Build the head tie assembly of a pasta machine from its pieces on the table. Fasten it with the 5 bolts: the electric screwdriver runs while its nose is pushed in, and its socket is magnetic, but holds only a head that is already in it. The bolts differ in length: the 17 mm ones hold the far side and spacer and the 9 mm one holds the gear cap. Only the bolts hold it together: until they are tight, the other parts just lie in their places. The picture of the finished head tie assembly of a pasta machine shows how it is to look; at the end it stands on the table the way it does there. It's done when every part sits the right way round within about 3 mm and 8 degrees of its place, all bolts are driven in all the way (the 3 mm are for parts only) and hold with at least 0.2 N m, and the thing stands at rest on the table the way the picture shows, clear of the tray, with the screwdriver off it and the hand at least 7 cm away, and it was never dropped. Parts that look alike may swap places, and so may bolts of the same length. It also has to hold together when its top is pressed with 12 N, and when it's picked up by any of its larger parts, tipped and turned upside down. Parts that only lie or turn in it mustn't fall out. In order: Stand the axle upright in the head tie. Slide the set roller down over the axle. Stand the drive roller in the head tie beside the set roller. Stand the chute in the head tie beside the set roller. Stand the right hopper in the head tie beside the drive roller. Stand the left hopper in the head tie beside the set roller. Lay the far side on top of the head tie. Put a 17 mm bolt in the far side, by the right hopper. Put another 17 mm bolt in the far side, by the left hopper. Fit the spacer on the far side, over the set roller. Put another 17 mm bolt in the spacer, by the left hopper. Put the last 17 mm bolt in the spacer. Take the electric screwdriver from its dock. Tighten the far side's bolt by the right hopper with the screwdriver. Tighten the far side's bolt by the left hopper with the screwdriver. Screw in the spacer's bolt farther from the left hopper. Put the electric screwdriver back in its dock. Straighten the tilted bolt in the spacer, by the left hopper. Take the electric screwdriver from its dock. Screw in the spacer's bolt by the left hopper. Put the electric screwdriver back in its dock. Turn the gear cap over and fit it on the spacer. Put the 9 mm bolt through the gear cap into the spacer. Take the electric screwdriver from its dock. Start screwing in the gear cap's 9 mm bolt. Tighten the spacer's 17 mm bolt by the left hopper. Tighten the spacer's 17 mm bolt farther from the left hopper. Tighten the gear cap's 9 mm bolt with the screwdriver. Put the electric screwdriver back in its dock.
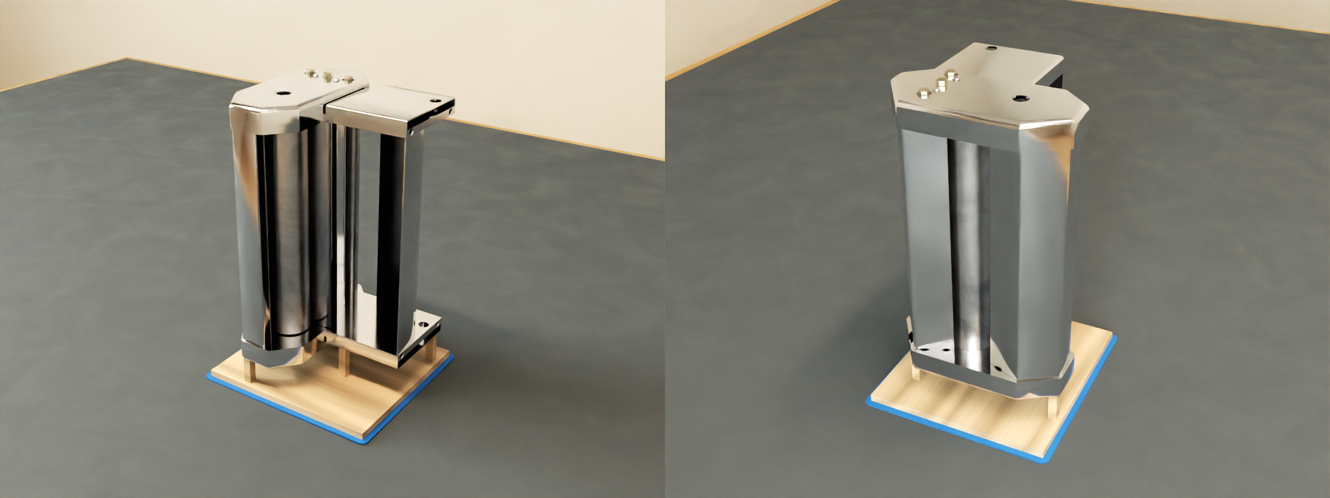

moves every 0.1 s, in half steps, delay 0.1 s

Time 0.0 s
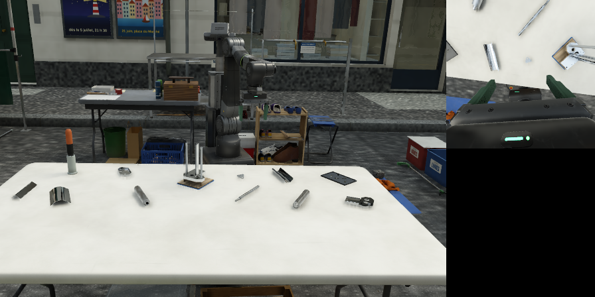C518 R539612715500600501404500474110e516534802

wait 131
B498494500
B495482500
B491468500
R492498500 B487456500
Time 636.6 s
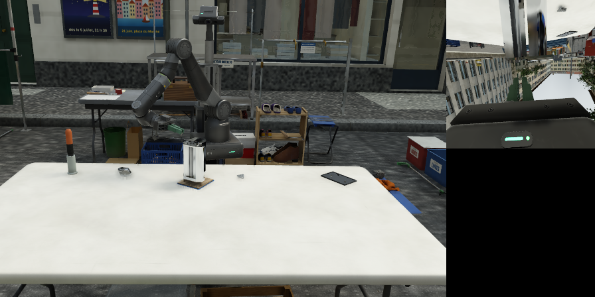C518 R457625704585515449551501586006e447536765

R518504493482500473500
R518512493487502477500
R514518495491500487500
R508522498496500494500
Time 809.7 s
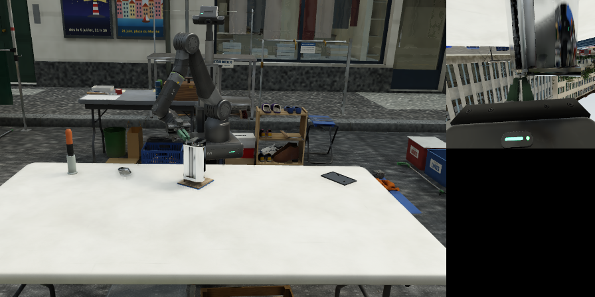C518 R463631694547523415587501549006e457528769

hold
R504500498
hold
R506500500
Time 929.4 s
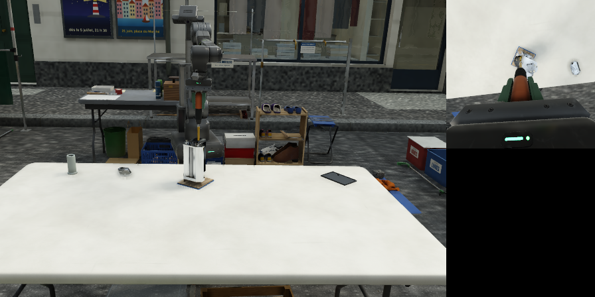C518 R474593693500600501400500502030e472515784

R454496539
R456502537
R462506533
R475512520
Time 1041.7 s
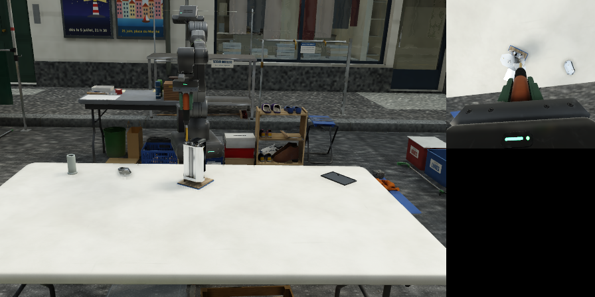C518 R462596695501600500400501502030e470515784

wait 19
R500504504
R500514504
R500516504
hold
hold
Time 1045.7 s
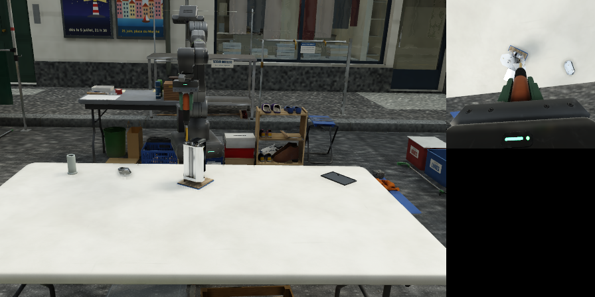C518 R462596695501600500400501502030e470515784

hold
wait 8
R498502504
R498500504
hold
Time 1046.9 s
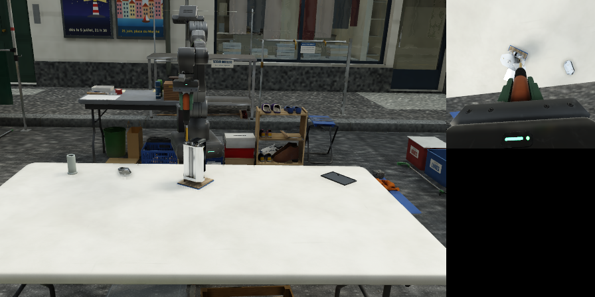C518 R462596695501600500400501502030e470515784

hold
hold
hold
hold
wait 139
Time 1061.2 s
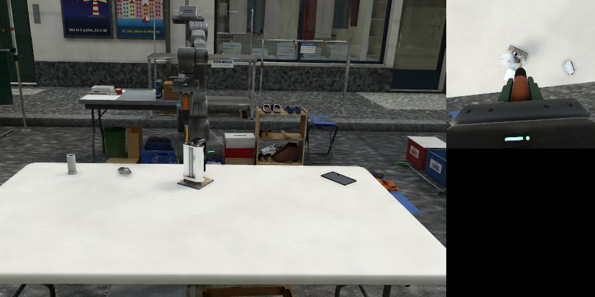C518 R462596695501600500400501502030e470515784

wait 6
R500504504
R500514502
R500516502
hold
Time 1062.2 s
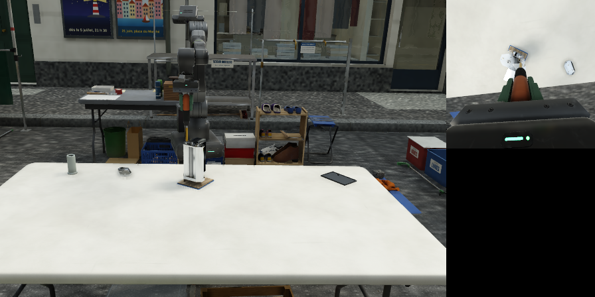C518 R462597695501600500400501502030e470515784

R498510504
hold
hold
R500510502
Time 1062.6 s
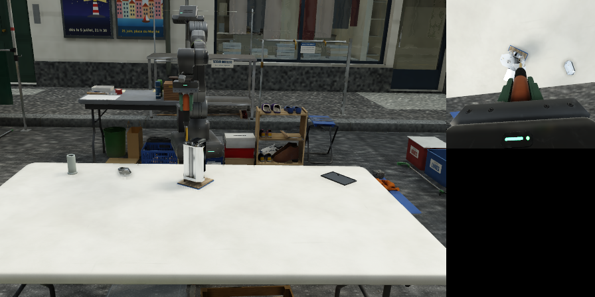C518 R462597695501600500400501502030e470515784

hold
hold
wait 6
R500506504
R498500504
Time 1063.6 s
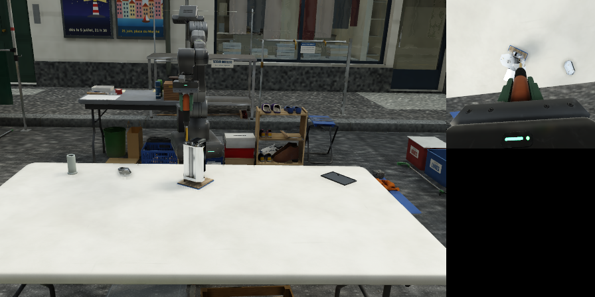C518 R462597695501600500400501502030e470515784

R498498504
hold
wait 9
R500502502
R500500502
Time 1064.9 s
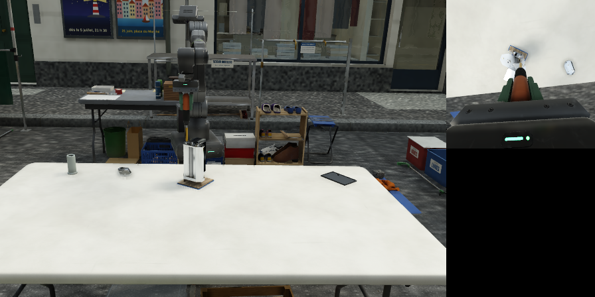C518 R462597695501600500400501502030e470515784

hold
hold
R498500504
hold
hold
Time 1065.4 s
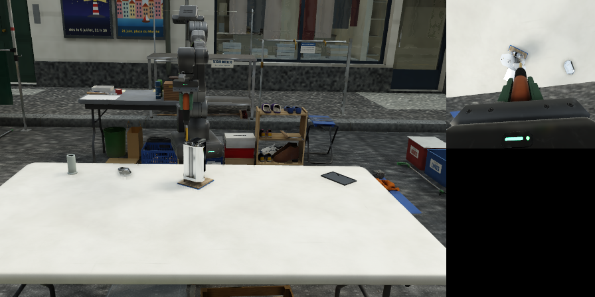C518 R462596695501600500400501502030e470515784

hold
hold
hold
hold
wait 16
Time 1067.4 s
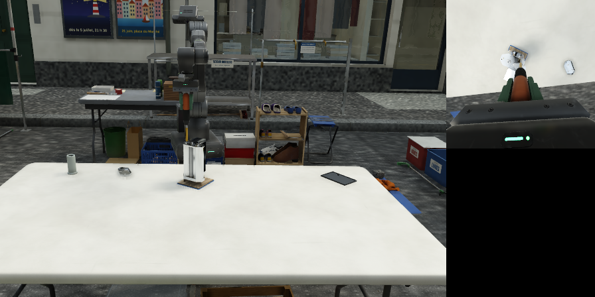C518 R462596695501600500400501502030e470515784

hold
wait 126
R500504504
R500512504
R498516504
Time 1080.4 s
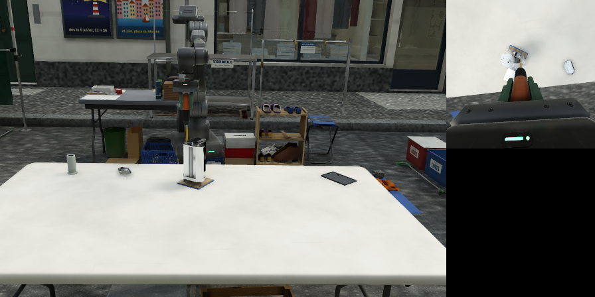C518 R462597695501600500400501502030e470515784

hold
hold
R500510502
hold
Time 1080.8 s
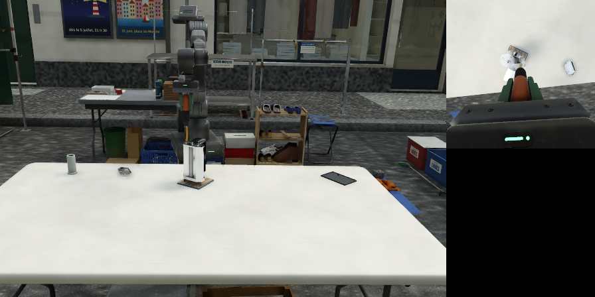C518 R462597695501600500400501502030e470515784

hold
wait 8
R498508504
R500502504
R500498502
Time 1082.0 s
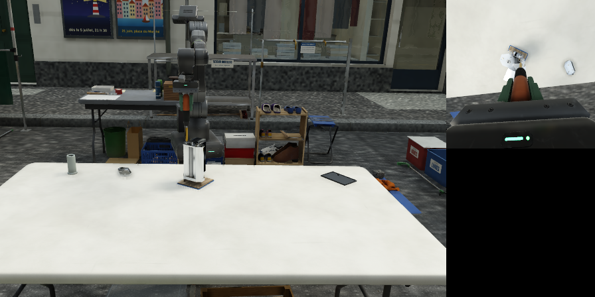C518 R462597695501600500400501502030e470515784

hold
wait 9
R498502504
hold
R500500504
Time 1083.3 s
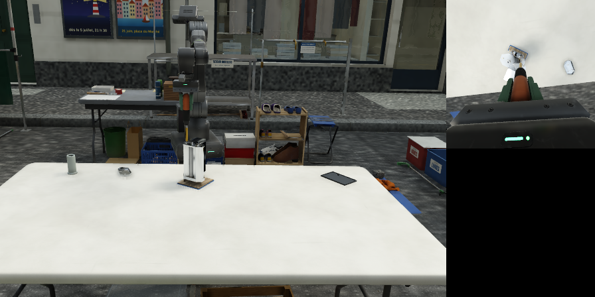C518 R462597695501600500400501502030e470515784

hold
R500500504
hold
R498500502
hold
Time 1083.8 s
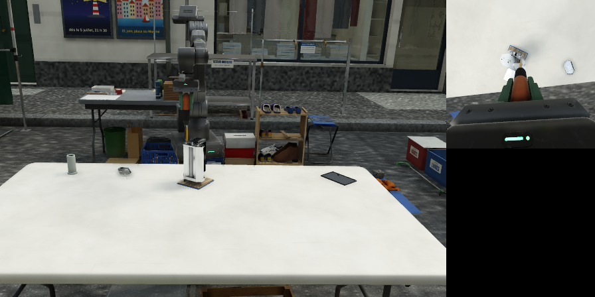C518 R462596695501600500400501502030e470515784

hold
R500500504
hold
hold
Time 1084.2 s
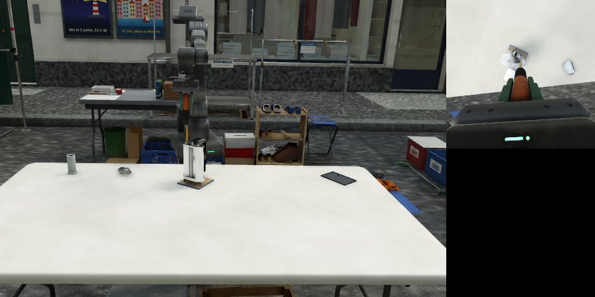C518 R462596695501600500400501502030e470515784

hold
hold
hold
hold
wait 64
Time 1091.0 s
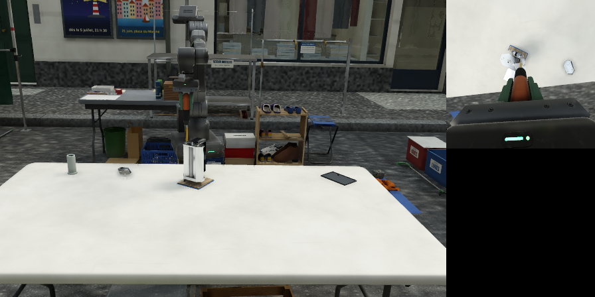C518 R462596695501600501400501502030e470515784

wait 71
R498502504
R498510504
R500516504
R500512502
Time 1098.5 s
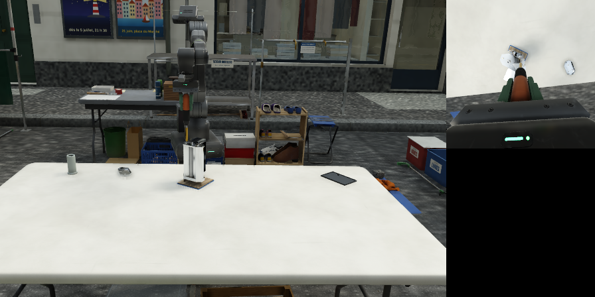C518 R462597695501600500400501502030e470515784

R500510502
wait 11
R500508502
R500502502
R498498502
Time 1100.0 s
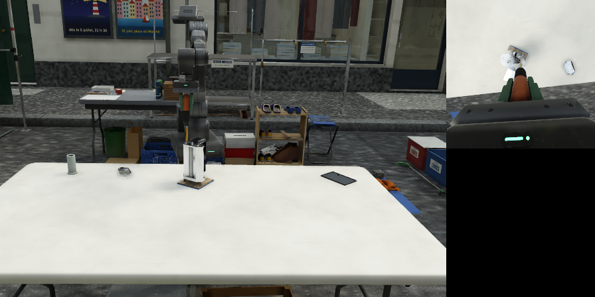C518 R462597695501600501400501502030e470515784

R498498504
hold
hold
hold
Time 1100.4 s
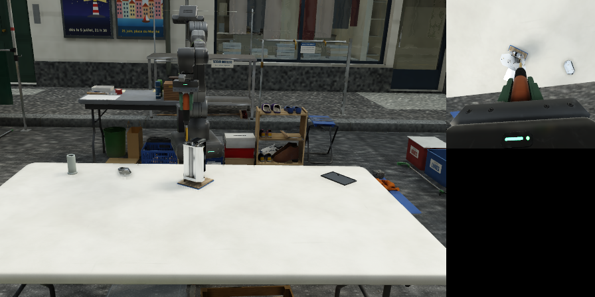C518 R462597695501600500400501502030e470515784

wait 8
R500500502
hold
R500500504
hold
hold
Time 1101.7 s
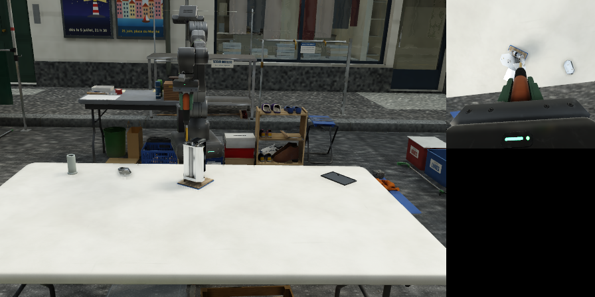C518 R462596695501600500400501502030e470515784

hold
hold
hold
hold
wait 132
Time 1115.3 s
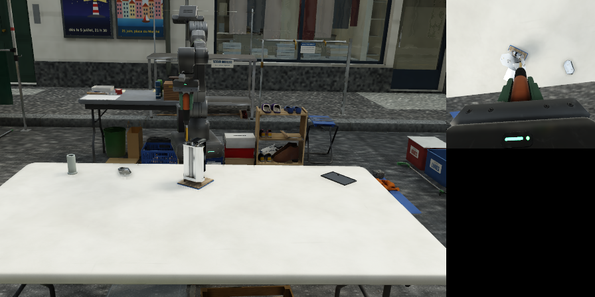C518 R462596695501600500400501502030e470515784

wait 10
R498502502
R500510502
R500516504
R500512504
hold
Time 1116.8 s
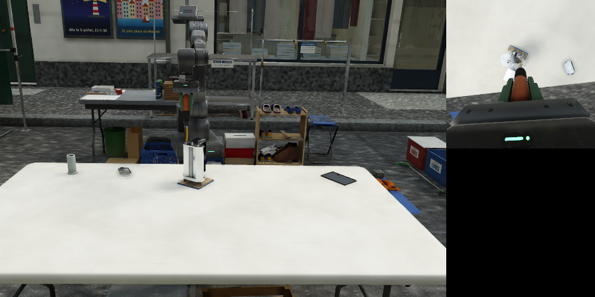C518 R463597695501600500400501502030e470515784

hold
hold
hold
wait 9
R500502502
